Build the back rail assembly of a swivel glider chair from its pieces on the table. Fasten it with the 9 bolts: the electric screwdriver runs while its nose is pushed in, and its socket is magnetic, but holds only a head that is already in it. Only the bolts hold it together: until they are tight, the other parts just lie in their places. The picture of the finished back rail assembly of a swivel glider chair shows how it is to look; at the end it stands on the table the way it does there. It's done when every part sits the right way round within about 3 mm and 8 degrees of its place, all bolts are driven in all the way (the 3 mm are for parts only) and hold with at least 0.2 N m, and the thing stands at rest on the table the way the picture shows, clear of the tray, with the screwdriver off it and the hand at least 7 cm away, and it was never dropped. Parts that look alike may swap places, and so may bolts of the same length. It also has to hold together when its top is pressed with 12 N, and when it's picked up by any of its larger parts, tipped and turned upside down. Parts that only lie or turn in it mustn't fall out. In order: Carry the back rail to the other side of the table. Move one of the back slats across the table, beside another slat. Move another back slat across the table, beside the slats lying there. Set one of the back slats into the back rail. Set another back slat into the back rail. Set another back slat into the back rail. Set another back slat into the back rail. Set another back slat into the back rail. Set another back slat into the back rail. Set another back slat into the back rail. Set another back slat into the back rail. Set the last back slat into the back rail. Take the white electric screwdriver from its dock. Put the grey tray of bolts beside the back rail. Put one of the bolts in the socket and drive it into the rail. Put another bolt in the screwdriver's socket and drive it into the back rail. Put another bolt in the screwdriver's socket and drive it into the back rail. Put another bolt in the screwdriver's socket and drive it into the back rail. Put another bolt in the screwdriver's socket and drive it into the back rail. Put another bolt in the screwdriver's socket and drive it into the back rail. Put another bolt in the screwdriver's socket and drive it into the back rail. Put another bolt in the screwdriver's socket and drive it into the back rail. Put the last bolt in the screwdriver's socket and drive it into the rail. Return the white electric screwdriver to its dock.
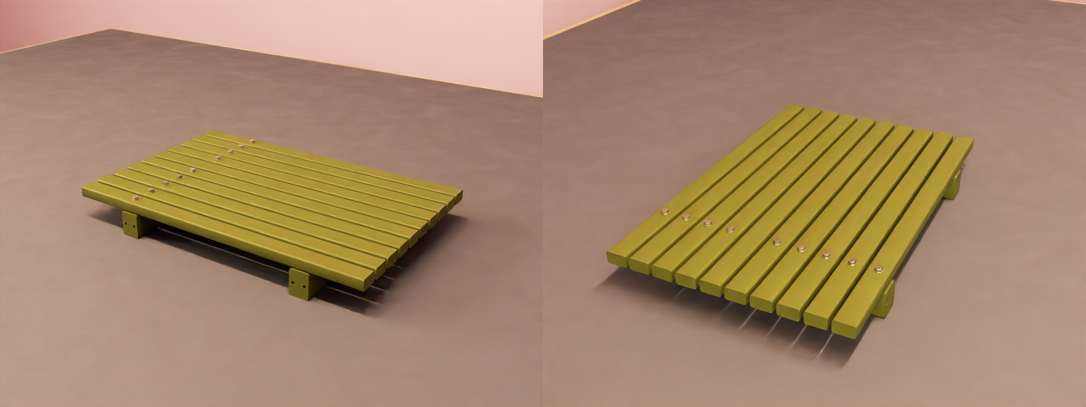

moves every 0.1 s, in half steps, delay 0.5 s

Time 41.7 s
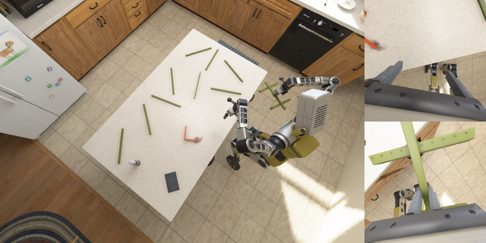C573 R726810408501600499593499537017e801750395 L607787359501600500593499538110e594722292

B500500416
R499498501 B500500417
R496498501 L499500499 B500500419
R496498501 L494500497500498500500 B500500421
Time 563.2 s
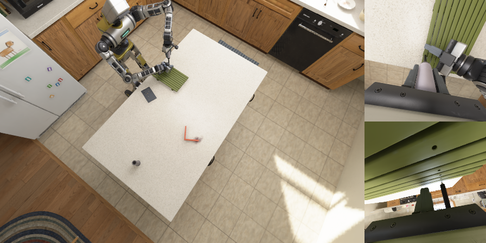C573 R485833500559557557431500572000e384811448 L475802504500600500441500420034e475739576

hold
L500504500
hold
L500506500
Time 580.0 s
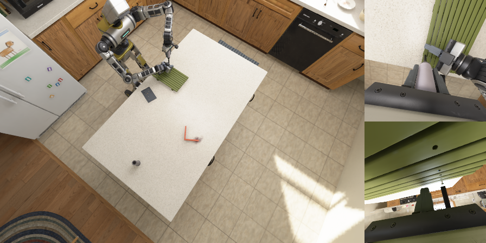C573 R485833500559557557431500572000e384811448 L475801504500600500441500420034e476743576

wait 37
L499500501
L499502504
hold
L500500500
hold
hold
hold
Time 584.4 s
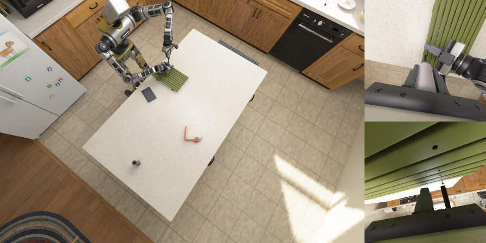C573 R485833500559557557431500572000e384811448 L475801504500600500441500420034e476743576

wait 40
L500502500
L500504500
L499506501
L499504501
L499506501
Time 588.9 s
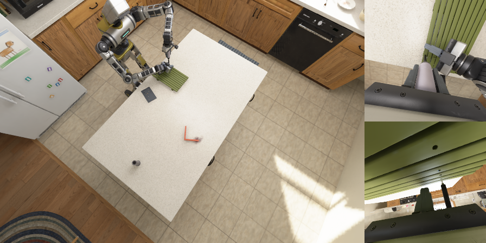C573 R485833500559557557431500572000e384811448 L475801505500600500441500420034e476743577

L500508500
hold
hold
L499508501
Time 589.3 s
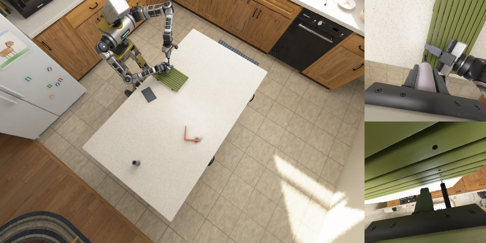C573 R485832500559557557431500572000e384811448 L475802505500600499441500420034e476743577

hold
hold
L500508500
L500510500
hold
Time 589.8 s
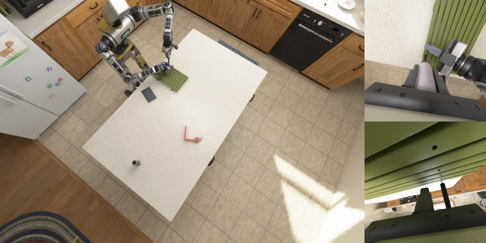C573 R485833500559557557431500572000e384811448 L475802504500600500441500420034e476743577

hold
hold
hold
hold
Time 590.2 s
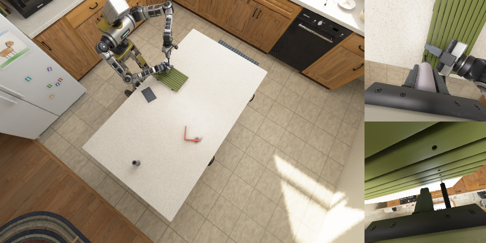C573 R485833500559557557431500572000e384811448 L475802504500600500441500420034e476744577

Le511578500
hold
L503510503
hold
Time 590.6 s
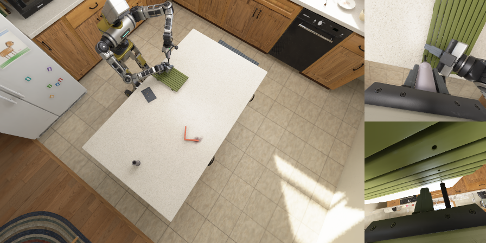C573 R485833500559557557431500572000e384811448 L475803504500600500441500420034e476744576

hold
L499510501
hold
hold
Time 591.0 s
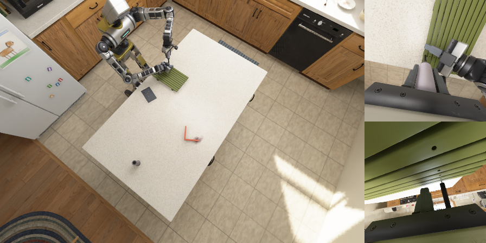C573 R485833500559557557431500572000e384812448 L475803504500600500440500420034e477753576

hold
L500510500
hold
hold
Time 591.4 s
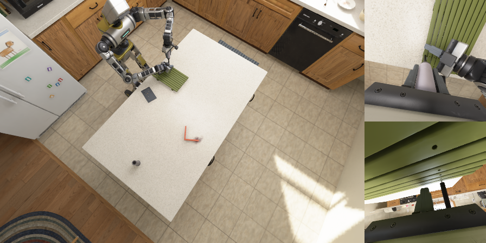C573 R485832500559557557431500572000e384812448 L475803505500600499441500420034e477753577

hold
hold
hold
hold
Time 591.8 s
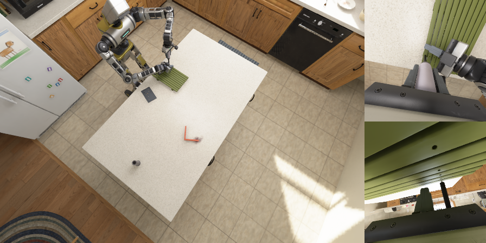C573 R485832500559557557431500572000e384812448 L475803504500600500441500420034e477753576

hold
hold
hold
hold
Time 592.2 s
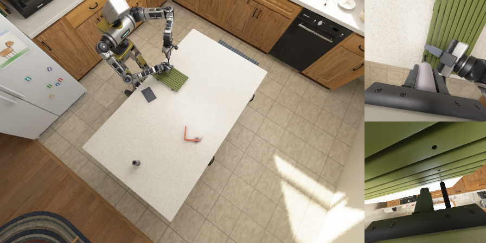C573 R485832500559557557431500572000e384812448 L475803504500600500441500420034e477753576

L499510501
hold
hold
hold
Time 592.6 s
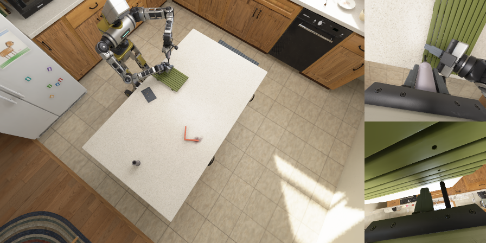C573 R485832500559557557431500572000e384812448 L475803504500600500441500420034e477753576

hold
hold
L501510501
hold
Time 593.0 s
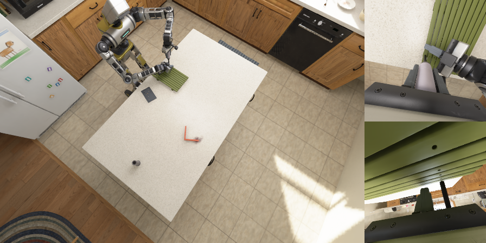C573 R485832500559557557431500572000e384812448 L475804504500600500441500420034e477753577

hold
hold
hold
hold
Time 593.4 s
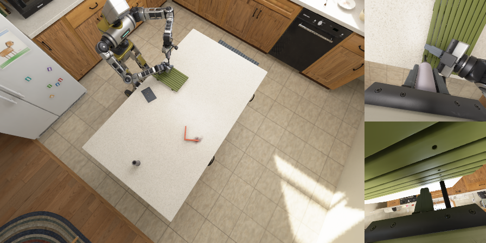C573 R485832500559557557431500572000e384812448 L475804504500600500441500420034e477753577

hold
hold
hold
hold
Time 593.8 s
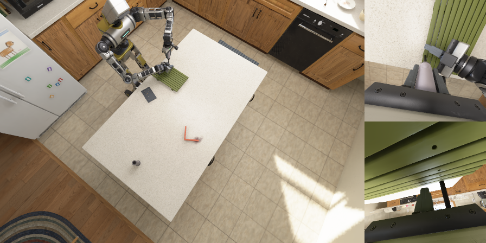C573 R485832500559557557431500572000e384812448 L475804505500600499440500420034e477754577

hold
hold
hold
L499508501
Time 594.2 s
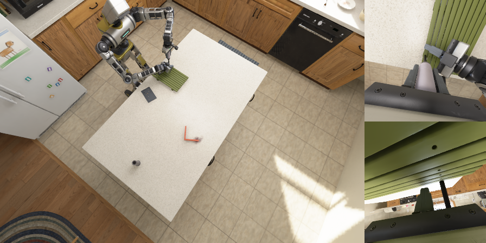C573 R485832500559557557431500572000e384812448 L475804505500600499440500420034e477754577

hold
hold
hold
hold
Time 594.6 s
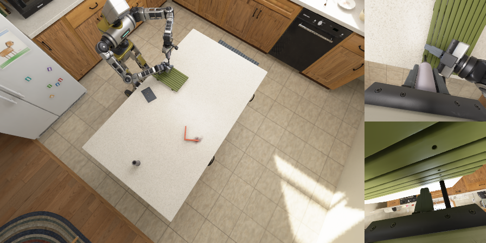C573 R485832500559557557431500572000e384812448 L475804505500600499441500419034e477754577

hold
Le501524499
L501504501
L501502501
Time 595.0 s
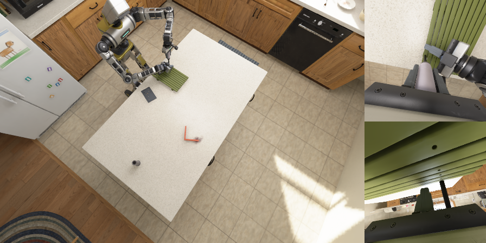C573 R485832500559557557431500572000e384812448 L475804505500600499441500420034e477754577

hold
hold
hold
L499504501
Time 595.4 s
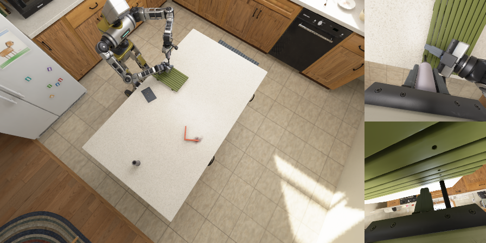C573 R485833500559557557431500572000e384812448 L475804505500600499441500420034e477755577

hold
hold
hold
hold
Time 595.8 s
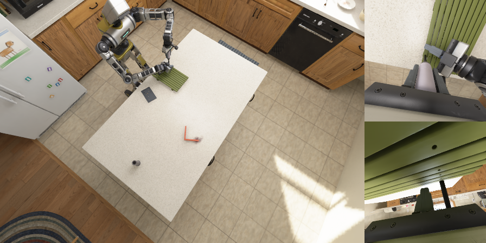C573 R485832500559557557431500572000e384812448 L475804505500600499440499420034e477756576

hold
hold
hold
hold
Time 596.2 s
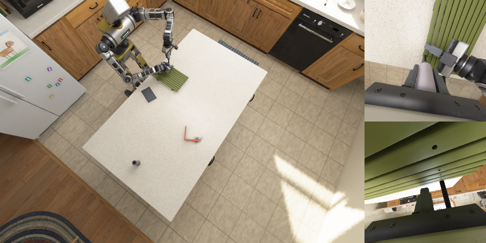C573 R485832500559557557431500572000e384812448 L475803505500600499441500420034e477756577

hold
hold
hold
hold
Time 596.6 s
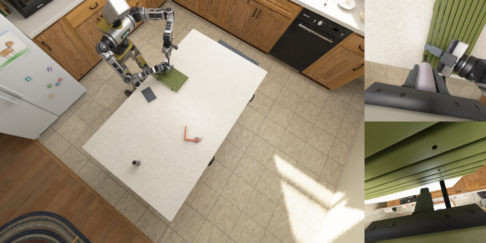C573 R485832500559557557431500572000e384812448 L475803505500600499441500420034e477756577

hold
hold
hold
hold
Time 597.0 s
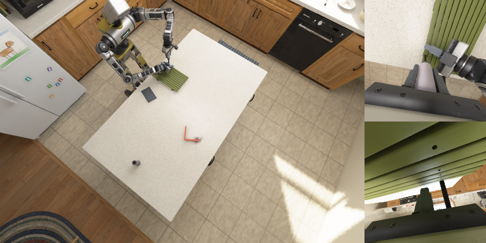C573 R485832500559557557431500572000e384812448 L475803505500600499441500420034e477756577

hold
hold
hold
hold
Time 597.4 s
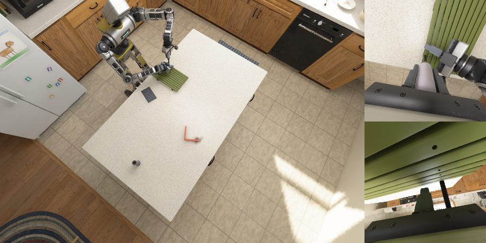C573 R485832500559557557431500572000e384812448 L475803505500600499441500420034e477756577

hold
hold
hold
hold
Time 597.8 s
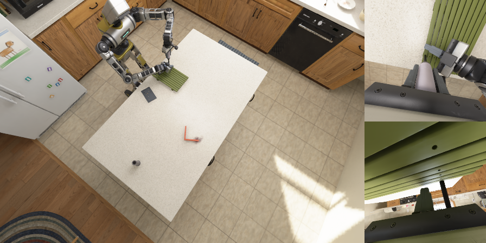C573 R485832500559557557431500572000e384812448 L475803505500600499441500420034e477756577

hold
hold
hold
hold
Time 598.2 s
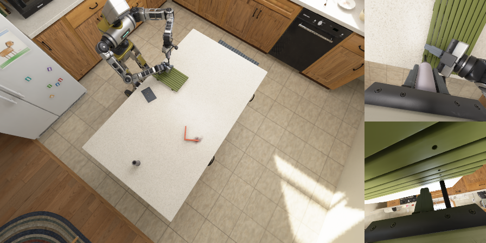C573 R485832500559557557431500572000e384812448 L475803505500600499441500420034e477756577

hold
hold
hold
hold
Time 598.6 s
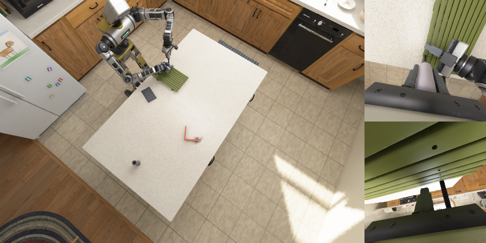C573 R485832500559557557431500572000e384812448 L475803505500600499441500420034e477756577

hold
hold
hold
hold
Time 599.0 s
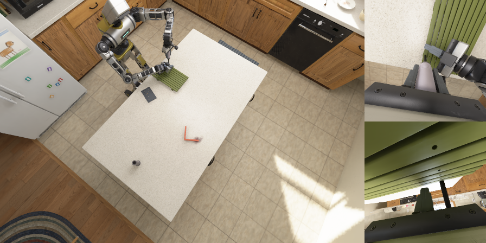C573 R485832500559557557431500572000e384812448 L475803505500600499441500420034e477756577

hold
hold
hold
R500502500
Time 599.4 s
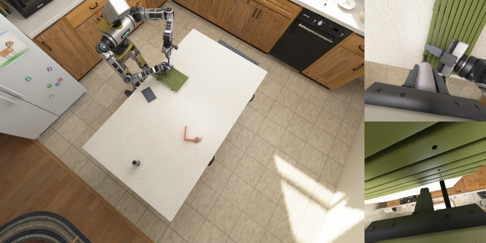C573 R485832500559557557431500572000e384812448 L475803505500600499441500420034e477756577

R501504501
R501506501
R500506500
R499506499
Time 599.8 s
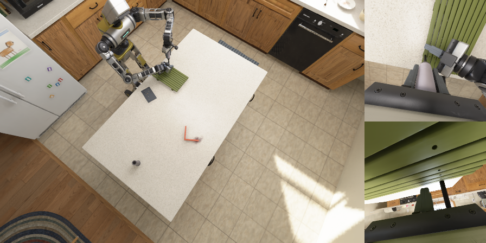C573 R485832500559557557431500572000e384812448 L475803505500600499441500420034e477756577

R500504497
R501504499
R501504501
R501506501
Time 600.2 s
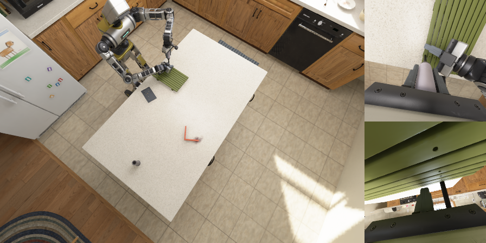C573 R485833500559557557431500572000e384812448 L475803505500600499441500420034e477756577

R501508501 L501504501
R500500500 L500498500500500500500
hold
hold
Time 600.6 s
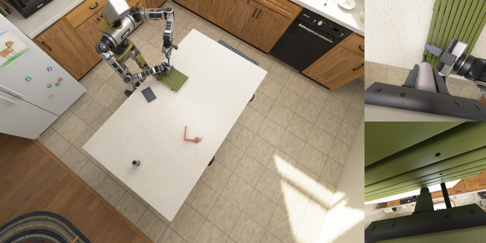C573 R485834499559557557431500572000e384812449 L475803505500600499441500420034e477756577

hold
hold
hold
hold
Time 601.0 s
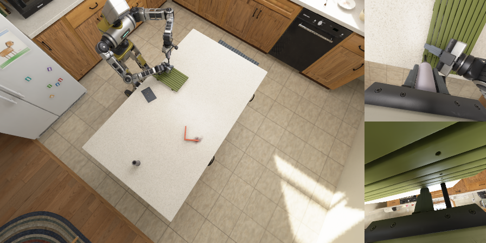C573 R485834500559557557431500572000e384812449 L475803505500600499441500420034e477756577

hold
hold
hold
R500502500
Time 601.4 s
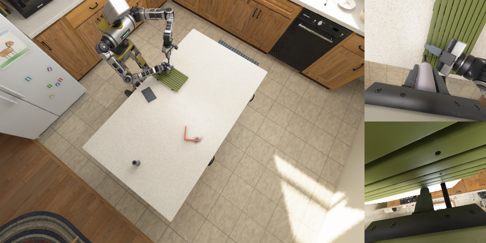C573 R485834500559557557431500572000e384812449 L475803505500600499441500420034e477756577

R497504500
R497506500 L500498500
L500494500
R499506499 L500492500
